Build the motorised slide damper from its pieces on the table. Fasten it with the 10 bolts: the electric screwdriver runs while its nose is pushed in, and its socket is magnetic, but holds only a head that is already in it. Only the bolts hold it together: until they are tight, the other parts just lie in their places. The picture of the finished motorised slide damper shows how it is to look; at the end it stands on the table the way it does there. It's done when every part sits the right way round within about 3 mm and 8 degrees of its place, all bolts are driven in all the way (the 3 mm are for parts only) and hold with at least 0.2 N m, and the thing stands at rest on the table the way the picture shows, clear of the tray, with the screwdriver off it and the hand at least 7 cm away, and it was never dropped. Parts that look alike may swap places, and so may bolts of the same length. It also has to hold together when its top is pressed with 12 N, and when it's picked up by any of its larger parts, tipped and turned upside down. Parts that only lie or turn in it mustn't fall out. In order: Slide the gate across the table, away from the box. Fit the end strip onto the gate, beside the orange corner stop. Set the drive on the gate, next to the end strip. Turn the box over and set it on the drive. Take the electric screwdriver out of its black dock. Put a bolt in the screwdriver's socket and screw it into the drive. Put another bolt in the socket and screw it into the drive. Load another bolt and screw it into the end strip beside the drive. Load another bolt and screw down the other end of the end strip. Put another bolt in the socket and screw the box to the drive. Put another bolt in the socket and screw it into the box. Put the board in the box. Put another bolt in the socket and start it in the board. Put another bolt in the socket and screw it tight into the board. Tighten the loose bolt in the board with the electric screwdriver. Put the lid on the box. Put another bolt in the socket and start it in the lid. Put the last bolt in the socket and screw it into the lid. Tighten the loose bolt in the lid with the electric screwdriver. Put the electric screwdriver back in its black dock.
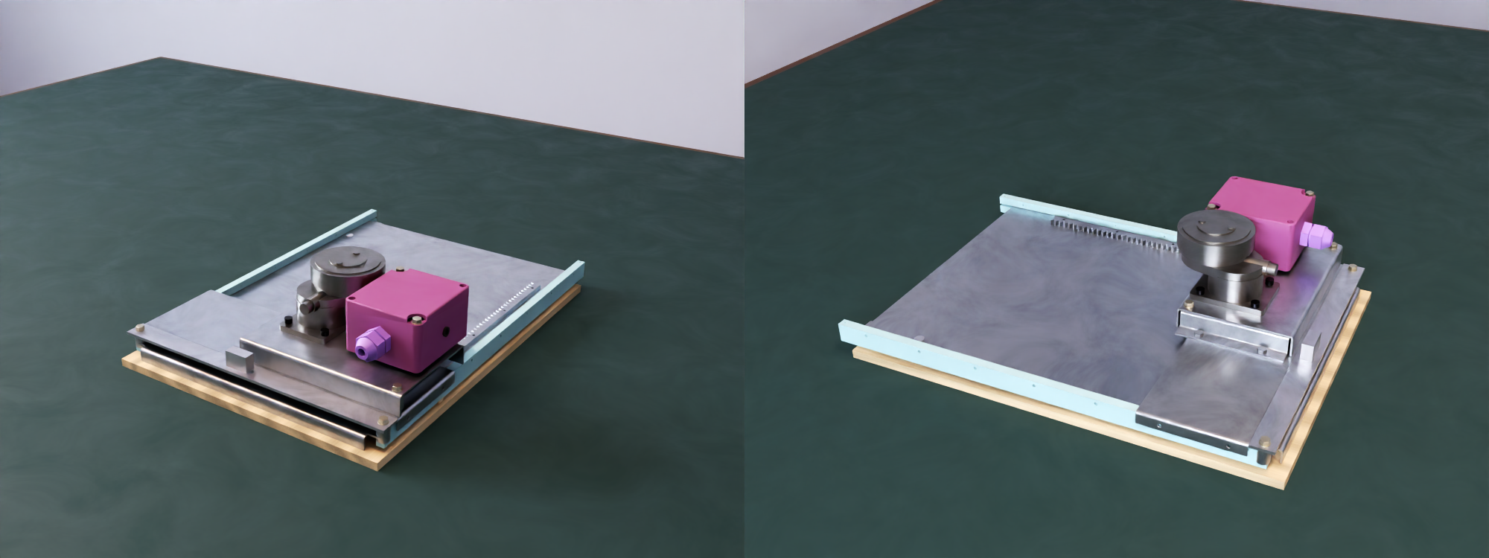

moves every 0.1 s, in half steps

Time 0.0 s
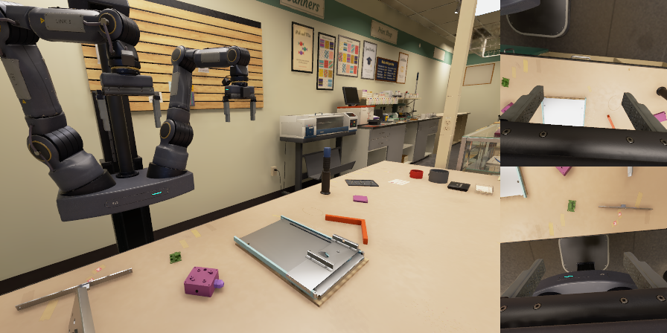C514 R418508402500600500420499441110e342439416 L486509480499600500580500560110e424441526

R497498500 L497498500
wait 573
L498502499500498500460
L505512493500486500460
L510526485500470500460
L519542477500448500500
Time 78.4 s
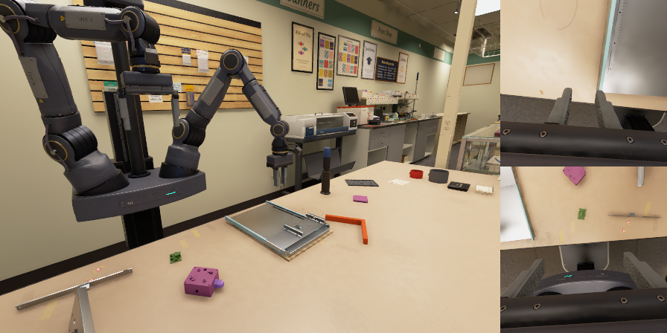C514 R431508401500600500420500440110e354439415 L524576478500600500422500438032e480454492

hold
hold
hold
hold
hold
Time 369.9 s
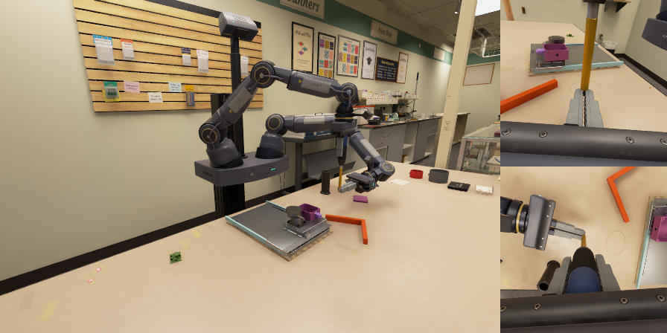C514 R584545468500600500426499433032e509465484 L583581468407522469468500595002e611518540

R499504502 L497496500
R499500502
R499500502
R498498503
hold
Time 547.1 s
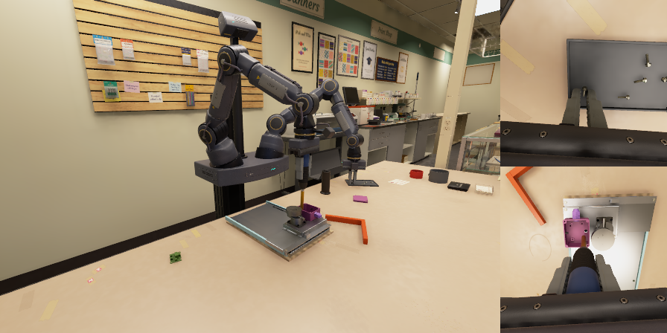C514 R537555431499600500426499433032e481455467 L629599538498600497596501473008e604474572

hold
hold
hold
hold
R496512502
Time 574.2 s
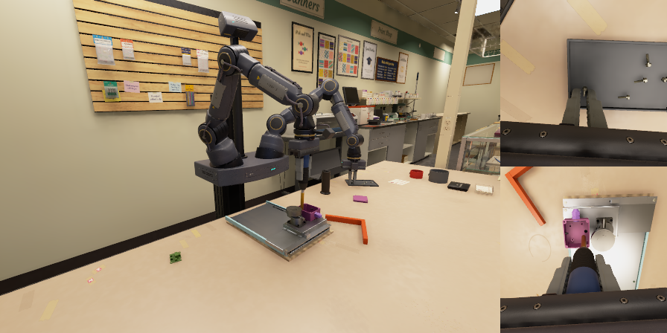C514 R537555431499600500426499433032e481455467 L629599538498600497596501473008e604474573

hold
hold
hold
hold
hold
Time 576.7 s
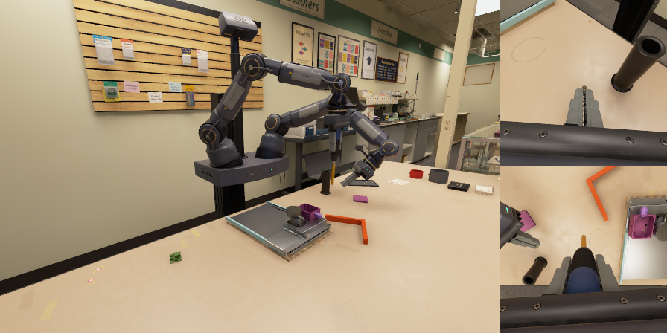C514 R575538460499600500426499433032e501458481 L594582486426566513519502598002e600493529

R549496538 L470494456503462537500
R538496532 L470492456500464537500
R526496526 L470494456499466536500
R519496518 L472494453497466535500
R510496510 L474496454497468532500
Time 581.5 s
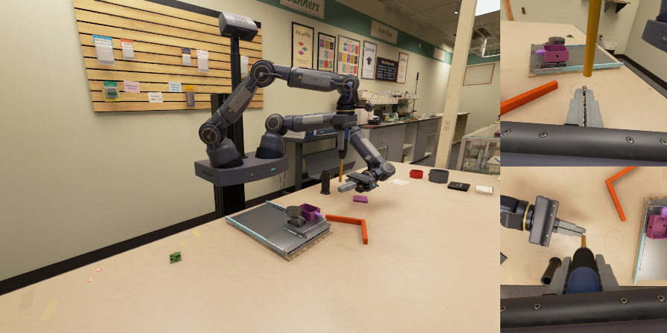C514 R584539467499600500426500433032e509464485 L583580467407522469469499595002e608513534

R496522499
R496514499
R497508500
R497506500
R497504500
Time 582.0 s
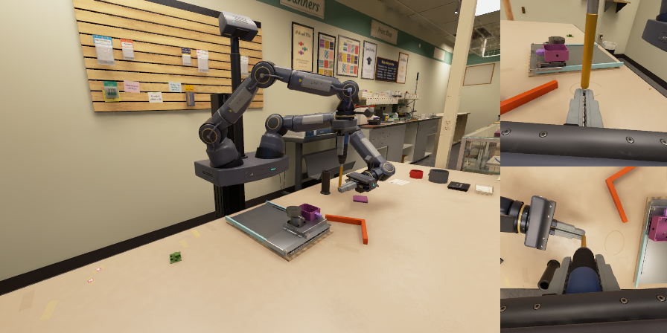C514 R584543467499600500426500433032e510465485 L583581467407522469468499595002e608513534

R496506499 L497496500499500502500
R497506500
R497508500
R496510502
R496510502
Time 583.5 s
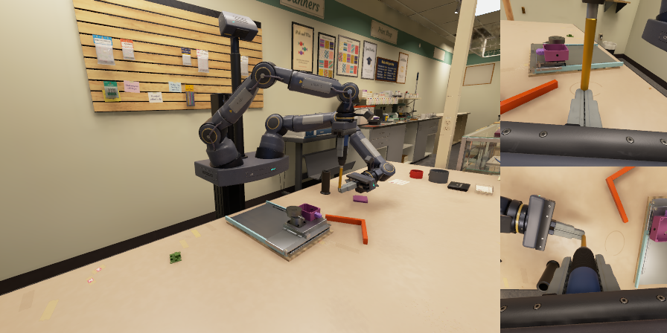C514 R584545467499600500426499433032e510465484 L583581467407522469468499595000e608514534

R497502500
R499500502
R497494500
R497490500
hold
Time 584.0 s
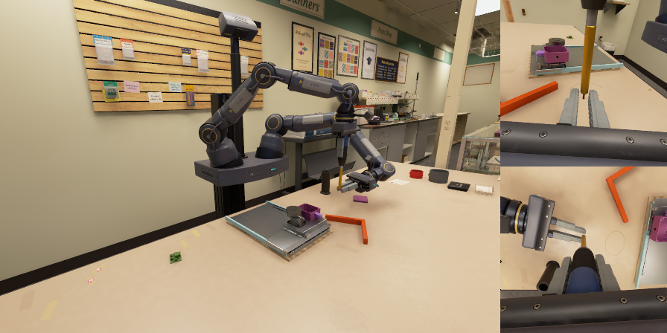C514 R584545467499600500426499433032e510465484 L583580467407521469469499595013e608514534

hold
hold
R497496500
hold
hold
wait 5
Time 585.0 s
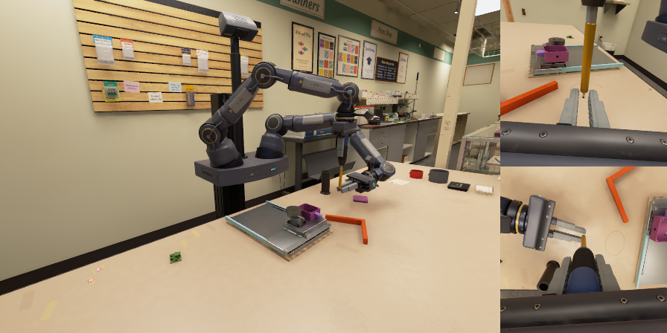C514 R584545467499600500426499433032e510465484 L583580467407521469469499595013e608514534

hold
hold
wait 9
R497490500
R494480501
R487474493 L498496503501504496500
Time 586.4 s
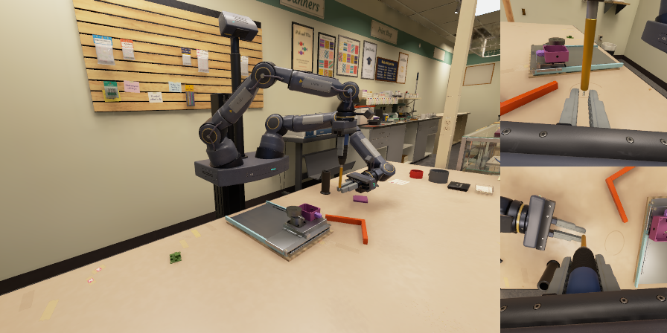C514 R584543467499600500426499433032e510465485 L583580467407521469469499595013e608514534

R478476482 L499494509501510488500
R466482466 L501488516501520481500
R454486455 L502484521503528475500
R447490450 L503482527504532471500
R447492450 L503482530504534471500
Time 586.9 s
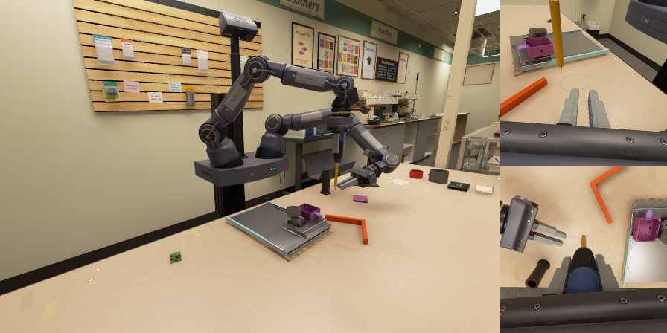C514 R575540458499600500426500433032e503460481 L584578471408538487487501599013e604506530

R444494448 L508480530503536468500
R444494448 L510480527500536466517
R446496449 L510478527497538466500
R446498452 L510478527494538467500
R447500450 L511478525493538465500
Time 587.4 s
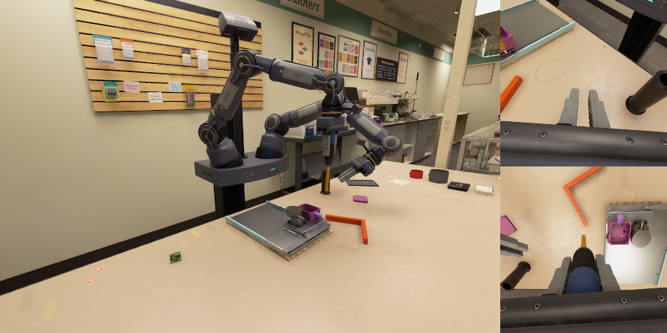C514 R561539444499600500426500433032e493456475 L587573479424563515520501598013e597492526

R448498448 L513478524492538467500
R447500450 L515478523489538467500
R449502454 L517478524486540468500
R457508464 L517474524482540467500
R470512476 L517474522479540468500
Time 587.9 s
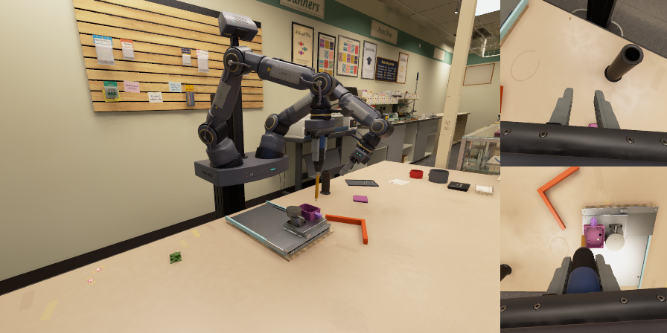C514 R549541432499600500426500433032e486455470 L592567485454584527553501585030e589475528

R485516490 L518474520478540469500
R492516497 L520474520477544471500e479444544
R497510500 L520472520473542473500
L518470520470542476500
L514470518469540478500
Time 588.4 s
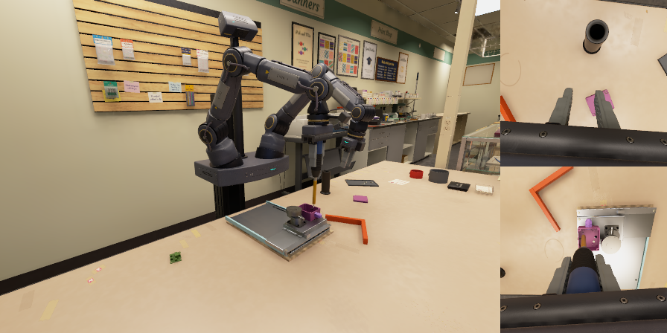C514 R547544430499600500426499433032e485456469 L597561490486598517581502558030e582459541

L511474515472538480500
L507478510479530485500
L503484507484520491500
L500490503491512496500
L500496503497504498500
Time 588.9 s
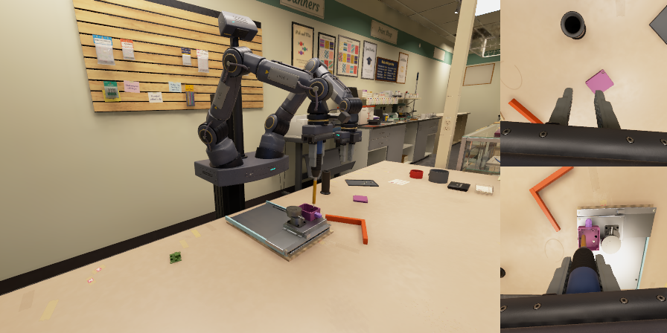C514 R547544430499600500426499433032e485456469 L599556492500600500593500537030e579452553

L499498502
hold
hold
hold
hold
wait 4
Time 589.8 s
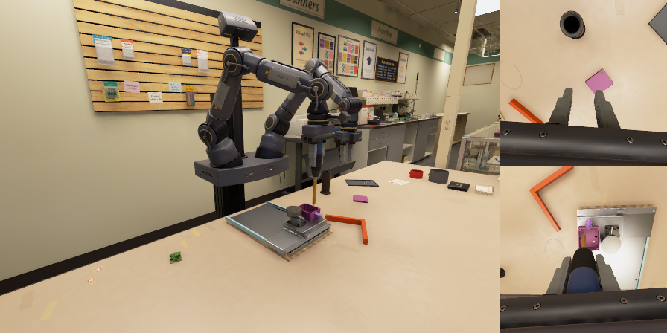C514 R547544430499600500426499433032e485456469 L599556492500600500593500537030e578452553

hold
hold
hold
hold
hold
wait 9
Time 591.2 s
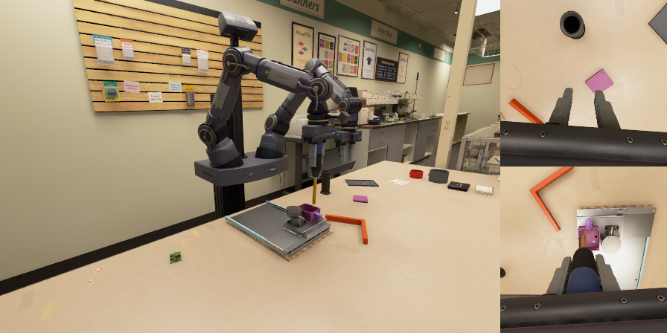C514 R547544430499600500426499433032e485456469 L599556492500600500593500537030e579452553

hold
hold
hold
hold
hold
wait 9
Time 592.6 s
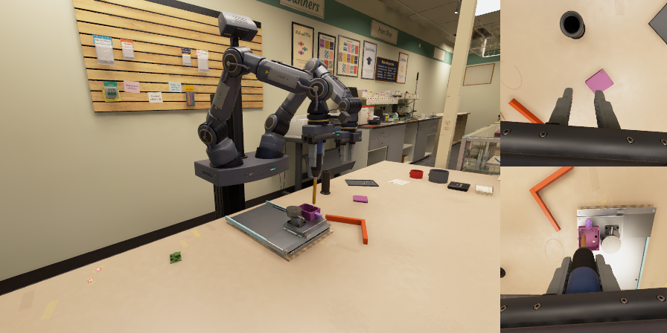C514 R547544430499600500426499433032e485456469 L599556492500600500593500537030e579452553

hold
hold
hold
hold
hold
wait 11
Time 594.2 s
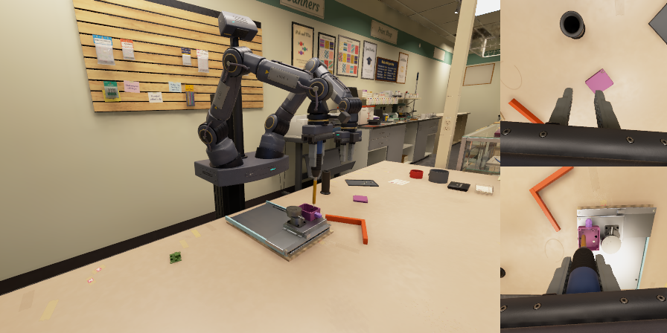C514 R547544430499600500426499433032e485456469 L599556492500600500593500537030e579452553

hold
hold
hold
hold
hold
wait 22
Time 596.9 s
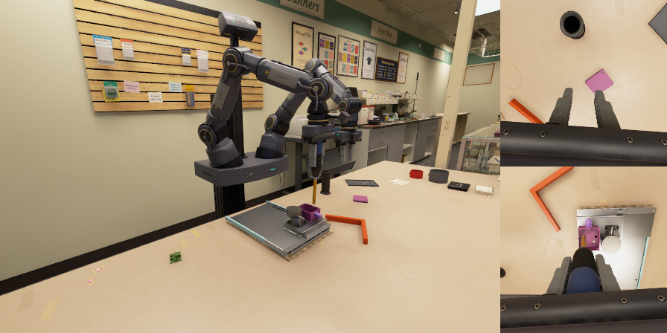C514 R547544430499600500426499433032e485456469 L599556492500600500593500537030e579452553

R499506502
R499522502
R499532502
R499528502
R498518503
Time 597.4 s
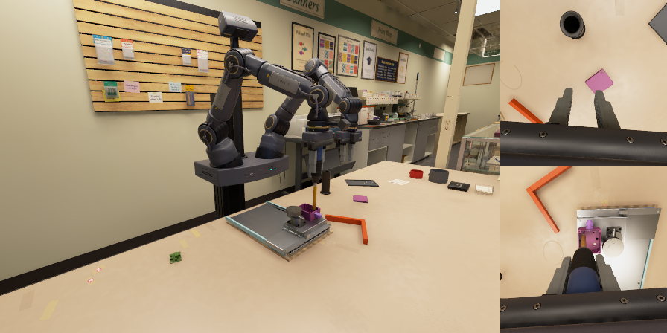C514 R547550430499600500426499433032e487458467 L599556492500600500593500537030e579452553

R498508503
R499504502
R499504502
R499502502
hold
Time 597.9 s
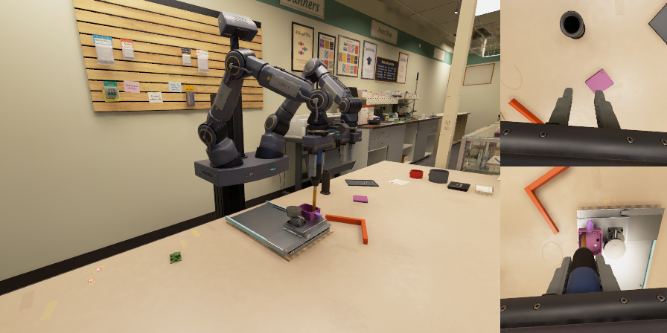C514 R547552431499600500426499433032e488458467 L599556492500600500593500537030e578452553

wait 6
R499498502
hold
R499500502
R499500502
R497500500
R497500500
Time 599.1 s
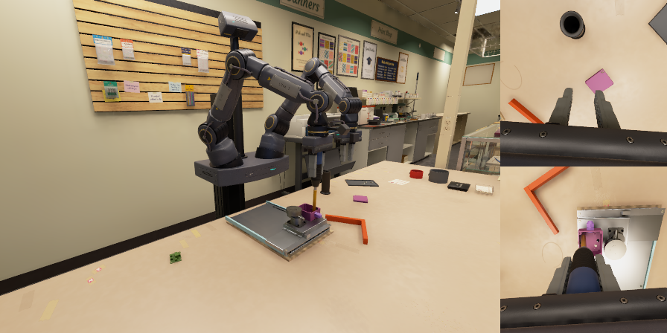C514 R547553431499600500426499433032e488458467 L599556492500600500593500537030e579452553

R496500502
R498500503
hold
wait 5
R497500500
R497506500
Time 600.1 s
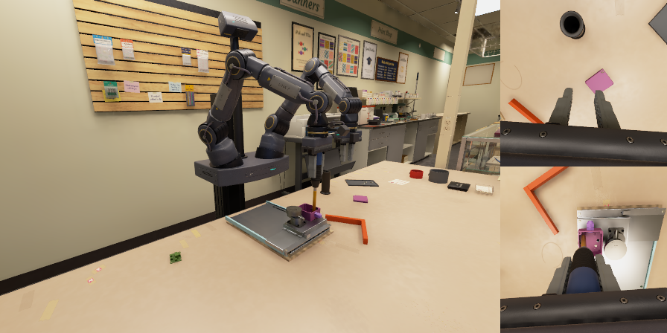C514 R547554431499600500426499433032e488459467 L599556492500600500593500537030e578452553

R499510502
R498514503
hold
R497508500
hold
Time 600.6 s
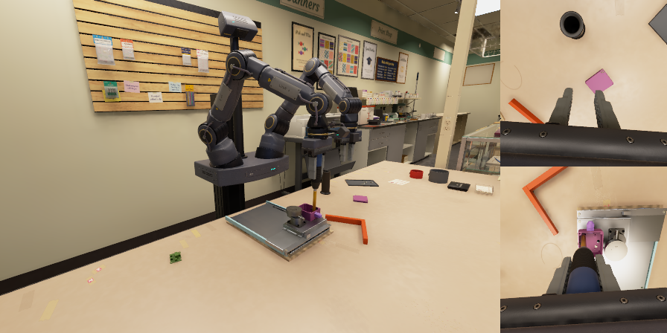C514 R547555431499600500426499433032e489459467 L599556492500600500593500537030e579452553

R497510500
hold
hold
hold
R496510502
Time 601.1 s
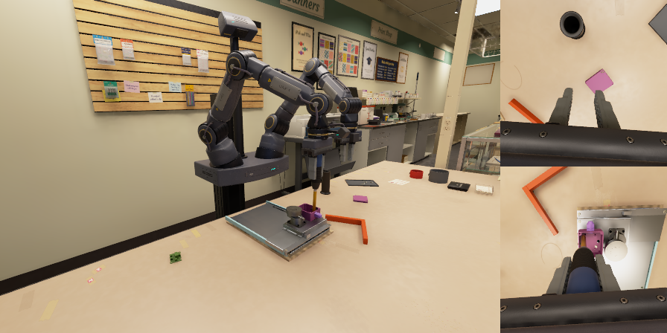C514 R547555431499600500426499433032e489459466 L599556492500600500593500537030e579452553

hold
hold
hold
R497510500
hold
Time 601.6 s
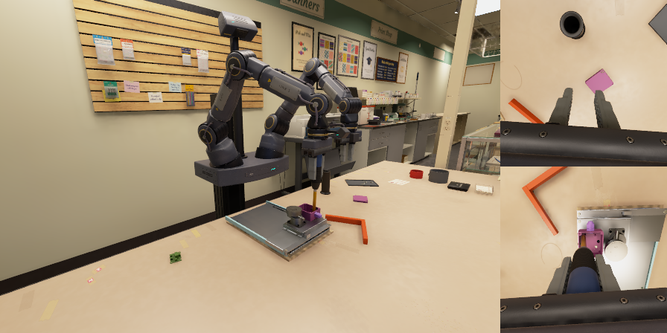C514 R547555431499600500426499433032e489459466 L599556492500600500593500537030e579452553

hold
hold
R496510502
hold
hold
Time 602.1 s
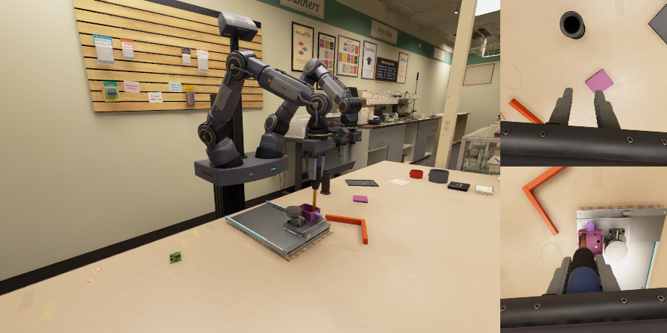C514 R547555431499600500426499433032e489459466 L599556492500600500593500537030e579452553

R497510500
hold
hold
hold
hold
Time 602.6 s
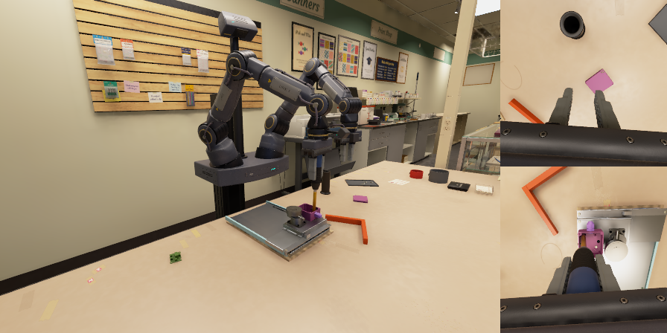C514 R547555431499600500426499433032e489459466 L599556492500600500593500537030e579452553

R496510502
hold
hold
R497510500
hold
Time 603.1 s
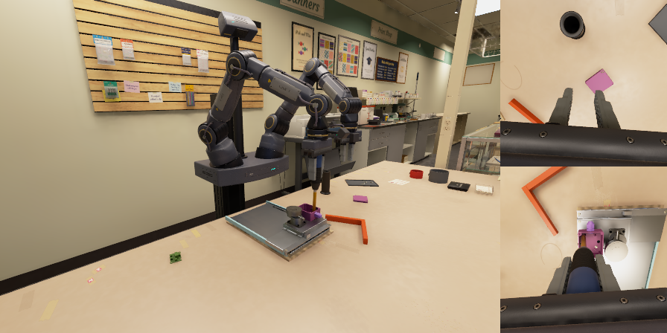C514 R547556431499600500426499433032e489459466 L599556492500600500593500537030e579452553

hold
hold
hold
R497510500
hold
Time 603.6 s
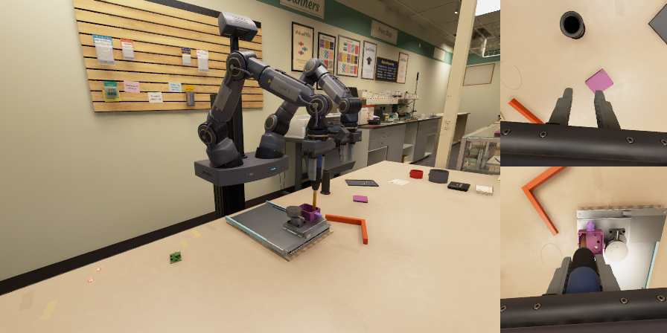C514 R547556431499600500426499433032e489460466 L599556492500600500593500537030e579452553

hold
R496510502
hold
hold
R497510500
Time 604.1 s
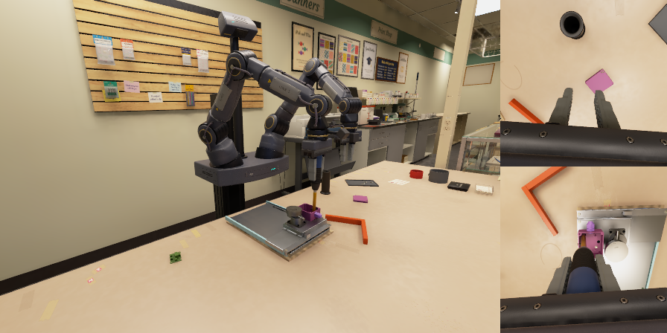C514 R547556431499600500426499433032e489459466 L599556492500600500593500537030e579452553

hold
hold
hold
hold
hold
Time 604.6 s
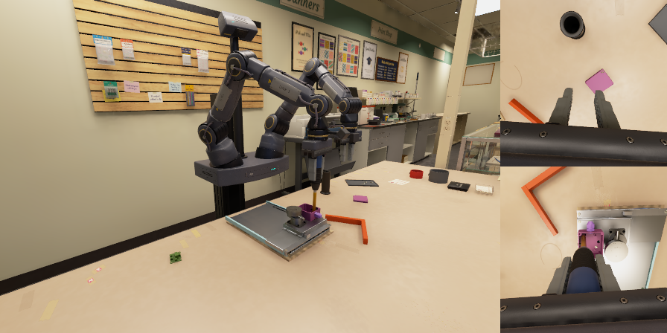C514 R547556431499600500426499433032e489460466 L599556492500600500593500537030e579452553

hold
hold
hold
hold
hold
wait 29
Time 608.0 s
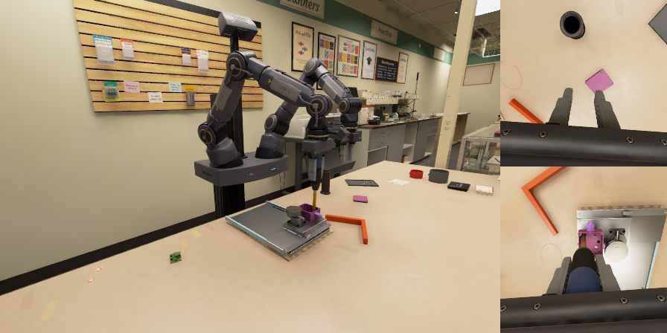C514 R547556431499600500426499433032e489460466 L599556492500600500593500537030e579452553

hold
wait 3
R496500502
R496484502
R496458502
R496432502
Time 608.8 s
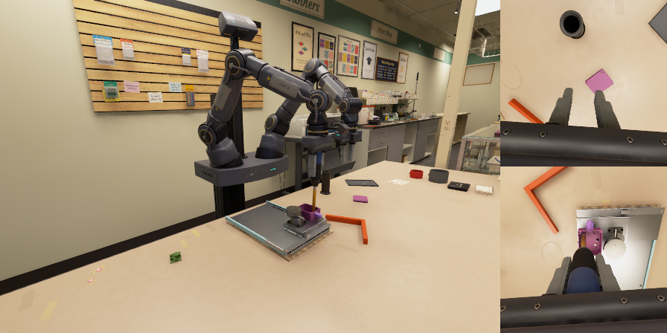C514 R547551431499600500426500433032e487458467 L599556492500600500593500537030e579452553

R499426502
R502446501
R502470501
R500486500
hold
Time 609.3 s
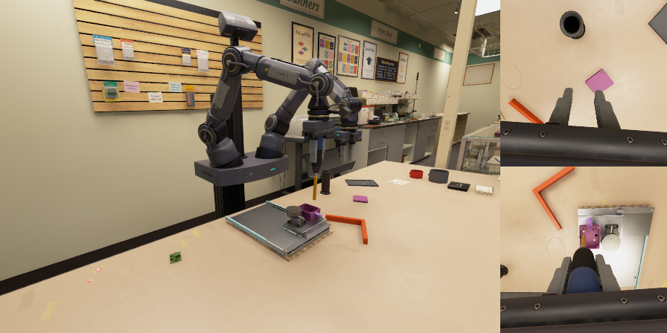C514 R547541431499600500426499433032e485455469 L599556492500600500593500537030e578452553

hold
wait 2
B500498500
B500491500
B500479500
B500467500
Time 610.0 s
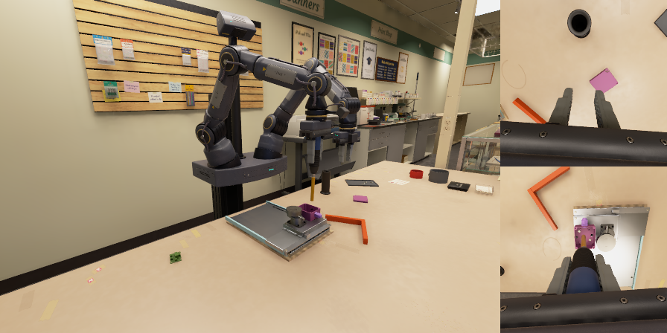C514 R543541428499600500426499433032e482455467 L595556489500600500593500537030e575452550

B500457501
B500448501
B499440501
B499435500
B500433500
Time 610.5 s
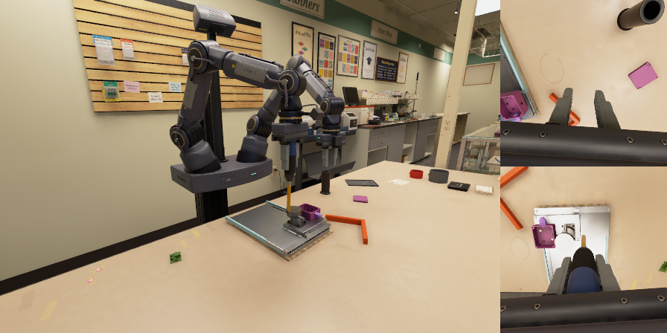C514 R519541410499600500426500433032e459455451 L571556471500600500593500537030e553452534

B500432501
B500433501
B499436500
B499443500
B500451500
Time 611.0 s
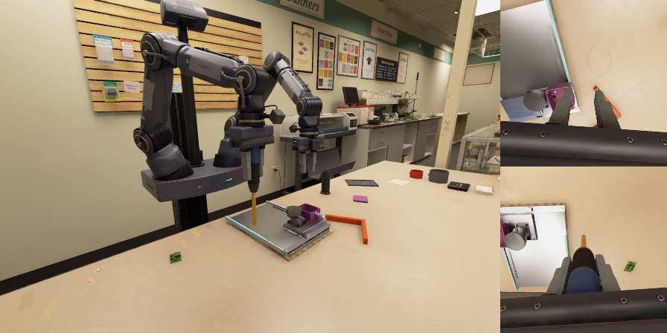C514 R493541390499600500426500432032e433455431 L544556452500600500593500537030e526452514

B500459501
B500471501
B500483500
hold
hold
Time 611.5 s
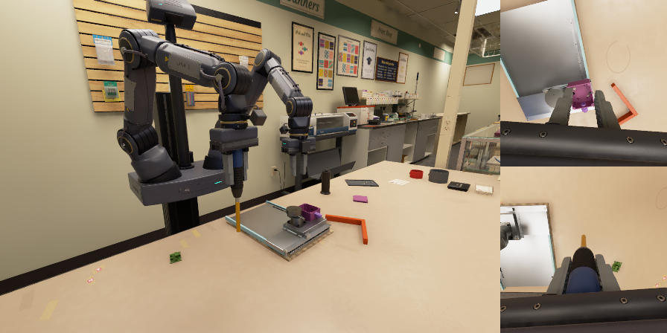C514 R484541384499600500426500432032e422455422 L536556446500600500593500538030e515452506

hold
hold
hold
hold
hold
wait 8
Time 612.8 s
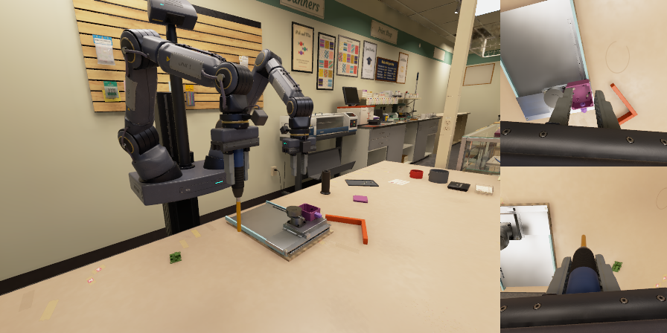C514 R485541384499600500426499432032e422455422 L536556446500600500593500538030e515452506

R493496500 L493500500500502500500
R479496495 L477504494500508500500
R459494488 L459510485500518500500
R437492482 L440516474500528500500
R419492479 L424522465500534500500
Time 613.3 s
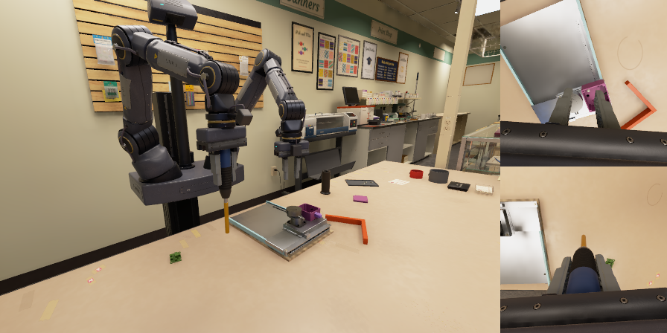C514 R475540381499600500426500432032e417453422 L527559442500600500597500523030e514452503

R404488476 L416524460500538500500
R395486474 L411526456500540500500
R398488474 L409528455498542499500
R400490475 L403530453500542500500
R400490475 L403530453500542500500
